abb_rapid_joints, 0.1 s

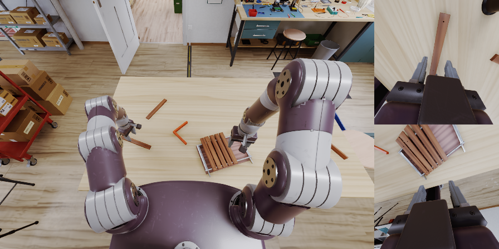R joints 7 13 31 118 0 17 0, 348 -225 1053, 0 0 -100, -13 -99 0, 60. L joints 23 76 13 62 0 29 47, 500 368 845, -2 -1 -100, 94 -35 -1, 46. Torso joints 859. Base. Camera 14 3 1723, 55 1 -83, 2 -100 0
T_ROB_R: MoveAbsJ [7.3,13.4,31.5,117.5,0.3,17.4,-0.2], vmax, fine, tool0;
T_ROB_R: g_MoveTo 59.7;
T_ROB_L: MoveAbsJ [22.5,76.3,12.7,61.8,0.3,29.5,47.0], vmax, fine, tool0;
T_ROB_L: g_MoveTo 45.7;
Set_torso [859.2];
Set_base [0.0,0.0,0.0];

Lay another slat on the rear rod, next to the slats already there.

T_ROB_R: MoveAbsJ [7.3,13.4,31.5,117.5,0.2,17.4,-0.1], vmax, fine, tool0;
T_ROB_L: MoveAbsJ [22.4,78.5,12.4,59.9,0.1,29.1,47.3], vmax, fine, tool0;
Set_base [0.1,0.2,0.0];
